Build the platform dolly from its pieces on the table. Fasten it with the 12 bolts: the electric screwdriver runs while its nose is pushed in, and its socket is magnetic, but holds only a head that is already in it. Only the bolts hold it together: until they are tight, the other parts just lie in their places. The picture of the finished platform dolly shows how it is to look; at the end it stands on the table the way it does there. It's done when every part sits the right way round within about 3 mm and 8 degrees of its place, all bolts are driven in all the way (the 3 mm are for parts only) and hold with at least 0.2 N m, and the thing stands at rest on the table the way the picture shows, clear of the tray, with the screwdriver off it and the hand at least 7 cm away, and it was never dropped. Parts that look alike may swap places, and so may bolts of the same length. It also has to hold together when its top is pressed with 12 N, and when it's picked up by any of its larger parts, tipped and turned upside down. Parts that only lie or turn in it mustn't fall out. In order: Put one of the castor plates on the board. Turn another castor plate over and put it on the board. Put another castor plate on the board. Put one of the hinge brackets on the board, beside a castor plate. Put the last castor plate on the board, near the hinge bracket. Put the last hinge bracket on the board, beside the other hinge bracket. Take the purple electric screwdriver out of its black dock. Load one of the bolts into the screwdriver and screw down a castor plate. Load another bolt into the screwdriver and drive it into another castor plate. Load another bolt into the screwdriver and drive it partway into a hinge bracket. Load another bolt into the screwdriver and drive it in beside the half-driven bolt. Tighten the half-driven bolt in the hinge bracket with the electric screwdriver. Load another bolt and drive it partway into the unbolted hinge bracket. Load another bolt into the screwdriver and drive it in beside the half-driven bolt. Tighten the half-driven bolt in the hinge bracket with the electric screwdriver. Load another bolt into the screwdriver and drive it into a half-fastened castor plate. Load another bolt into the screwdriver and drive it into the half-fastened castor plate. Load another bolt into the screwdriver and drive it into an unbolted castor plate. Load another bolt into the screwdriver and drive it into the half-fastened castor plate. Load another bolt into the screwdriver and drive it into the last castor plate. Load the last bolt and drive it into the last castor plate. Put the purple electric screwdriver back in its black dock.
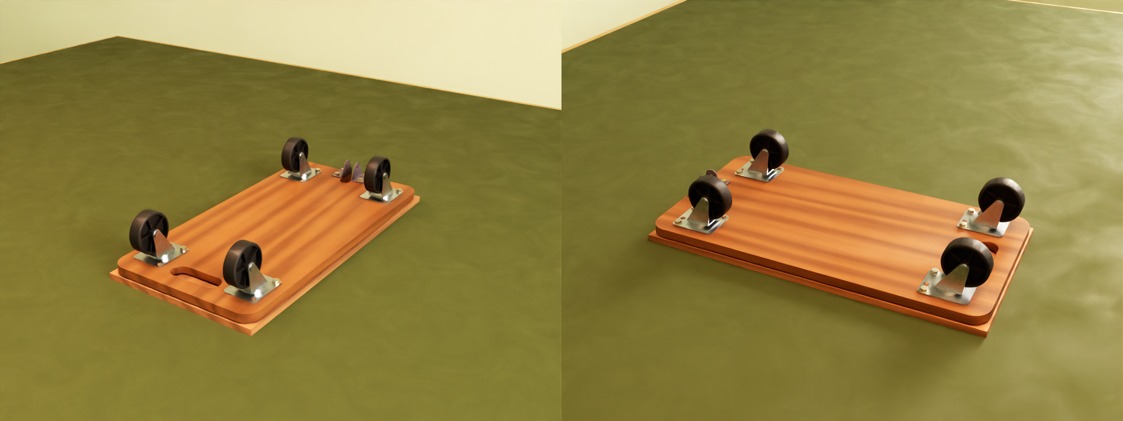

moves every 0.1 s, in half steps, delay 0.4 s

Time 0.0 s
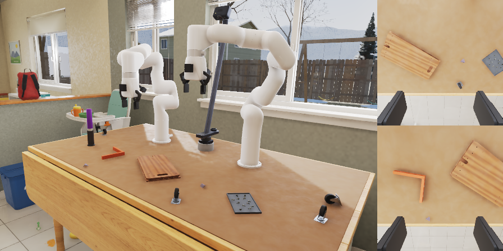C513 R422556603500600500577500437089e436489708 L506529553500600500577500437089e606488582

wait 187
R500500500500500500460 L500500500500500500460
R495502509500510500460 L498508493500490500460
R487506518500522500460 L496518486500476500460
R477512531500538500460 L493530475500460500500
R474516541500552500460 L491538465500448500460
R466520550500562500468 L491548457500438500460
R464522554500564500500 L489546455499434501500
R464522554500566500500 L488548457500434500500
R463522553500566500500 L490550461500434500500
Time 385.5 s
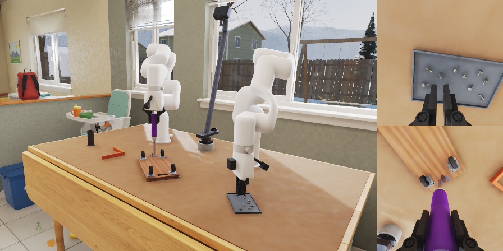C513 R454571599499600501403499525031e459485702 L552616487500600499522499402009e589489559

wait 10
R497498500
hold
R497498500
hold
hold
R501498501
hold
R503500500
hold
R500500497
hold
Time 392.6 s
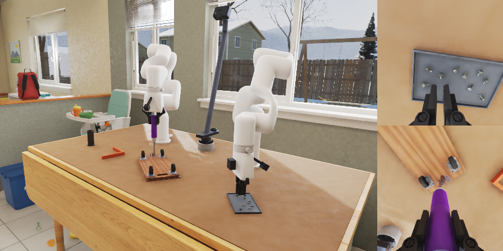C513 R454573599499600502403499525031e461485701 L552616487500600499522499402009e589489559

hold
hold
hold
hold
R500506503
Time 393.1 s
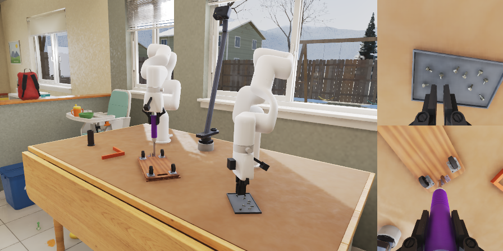C513 R454573599499600502403499525031e461485701 L552616487500600499522499402009e589489559

R499500501
R500494500
R500496500
hold
hold
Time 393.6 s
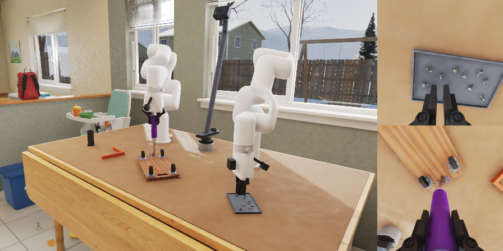C513 R454573599499600501403499525031e461485702 L552616487500600499522499402009e589489559

hold
hold
hold
hold
hold
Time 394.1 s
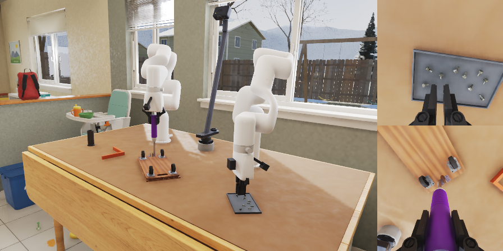C513 R454573599499600501403499525031e461485702 L552616487500600499522499402009e589489559

hold
hold
hold
hold
hold
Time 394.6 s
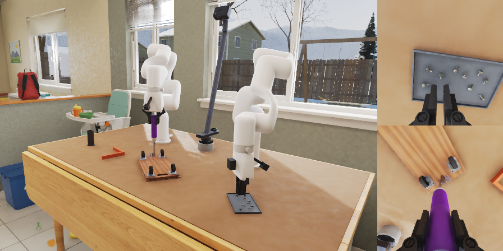C513 R454573599499600501403499525031e461485702 L552616487500600499522499402009e589489559

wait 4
L500502500
L501512499500502500500
L501520499500504500500
L500520500
L497516500500502500500
L500510500
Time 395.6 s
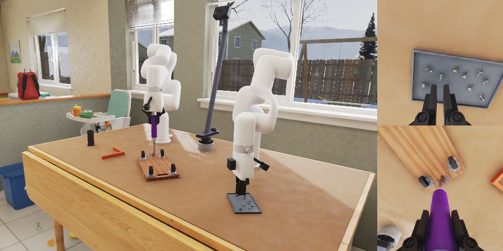C513 R454573599499600502403499525031e461485702 L552617486500600499521499402009e589489558

L501506499
L501506499
L500506500
L499504499
L499504499
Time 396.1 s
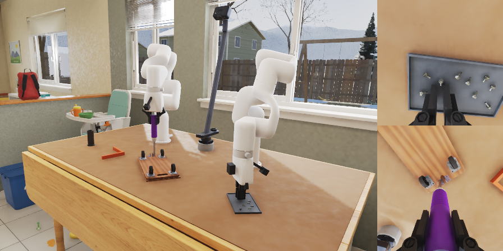C513 R454573599499600502403499525031e461485702 L552620486500600499520499402009e591491555

L500504500
hold
hold
hold
hold
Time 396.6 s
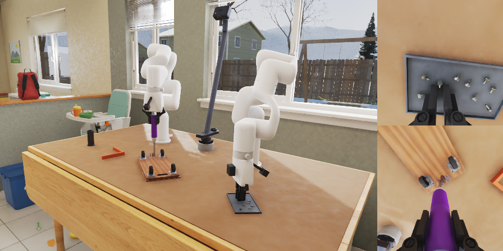C513 R454573599499600502403499525031e461485702 L552621486500600500520500402009e591492554

hold
hold
hold
hold
hold
L500504500500500500495
L500504500500500500495
L500504500500500500495
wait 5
L501500501
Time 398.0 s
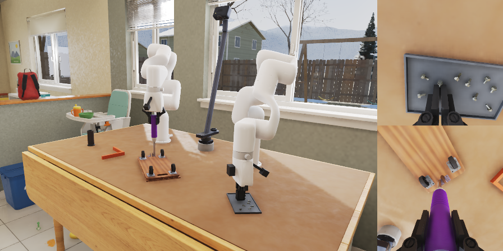C513 R454573599499600502403499525031e461485702 L552621486500600500520500402003e591492553

L501494501
L501488501
L500486500
L499492501
hold
hold
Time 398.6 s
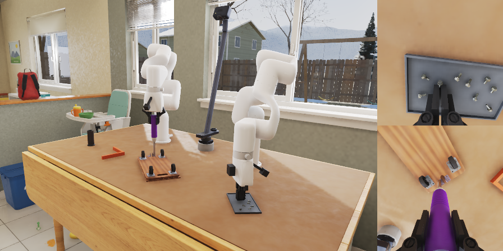C513 R454573599499600502403499525031e461485702 L552621486500600500520500402002e590491555

hold
hold
hold
hold
hold
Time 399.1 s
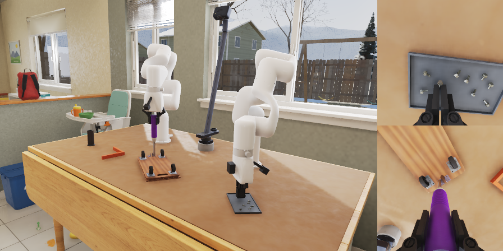C513 R454573599499600502403499525031e461485702 L552619486500600500520500402002e590490556

hold
hold
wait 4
R500498497501500501500 L500494500
R502498491504500501500 L500482500
R503498484507500501500 L499468499500502500500
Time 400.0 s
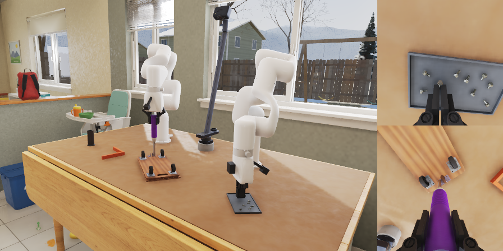C513 R454573599499600502403499525031e461485702 L552619486500600500520500402002e590490556

R507498471511500502500 L494456497501510499500
R511500461516500503500 L487454496500520497500e486488530
R512502454520500508500 L479458497500534494500
R512504451522500506500 L474466498502546491500
R513508453522500506500 L471468496501554490500
